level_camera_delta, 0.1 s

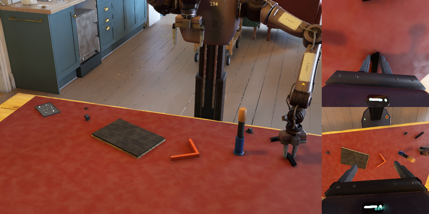R 119 535 1657, 0 100 0, 95 0 -30, 110. L 575 992 1433, 0 100 0, 100 0 7, 29. Base. Camera 1007, 0 46 89, 100 1 0

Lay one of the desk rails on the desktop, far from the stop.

R500500500 L500502500500500500471
